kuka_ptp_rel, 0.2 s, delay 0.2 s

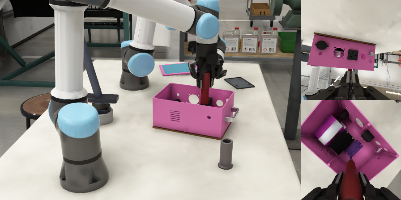R joints 32 5 107 112 90 92, 415 -43 197, 0 -1 -100, 87 50 -1, 37. L joints -22 11 130 81 33 34, 435 211 123, -11 -96 -27, 99 -8 -13, 2. Camera 427 -1422 690, -14 91 -38, 99 15 -2

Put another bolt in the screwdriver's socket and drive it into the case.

R: GRIP(27.3)
L: PTP_REL {A1 2.00, A2 1.49, A3 -1.61, A4 -3.17, A5 -0.09, A6 -4.98}
L: GRIP(1.1)
